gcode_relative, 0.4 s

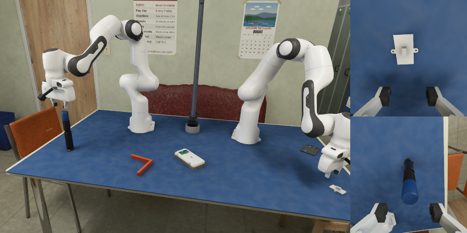R 448 -669 280, -1 -1 -100, -25 -97 1, 60. L 476 694 70, -1 -1 -100, 60 -80 0, 50. Camera 1489 128 681, -92 -16 -36, -18 98 2

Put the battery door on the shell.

T2 G91 G1 X0.6 Y6.7 Z-5.0 A-0.1 B-0.4 C0.8 S49.8
